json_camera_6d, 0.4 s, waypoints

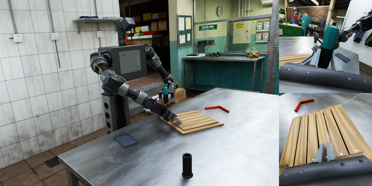R 264 187 1389, 77 50 39, 33 22 -92, 10. L 184 34 1463, -19 26 -95, -98 2 20, 32. Base. Camera 588, -7 -97 -25
{"right": {"position": [0.264, 0.187, 1.389], "rotation": [0.541, -0.841, -0.005, 0.327, 0.217, -0.920], "gripper": 0.010}, "left": {"position": [0.184, 0.034, 1.463], "rotation": [-0.068, -0.966, -0.249, -0.980, 0.017, 0.199], "gripper": 0.032}, "base": [0.000, 0.000, 0.000]}

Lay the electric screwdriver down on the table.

{"right": {"position": [0.263, 0.183, 1.389], "rotation": [0.547, -0.837, -0.004, 0.327, 0.218, -0.920], "gripper": 0.010}, "left": {"position": [0.198, 0.018, 1.474], "rotation": [-0.089, -0.946, -0.312, -0.979, 0.025, 0.202], "gripper": 0.000}, "base": [0.000, 0.000, 0.000]}
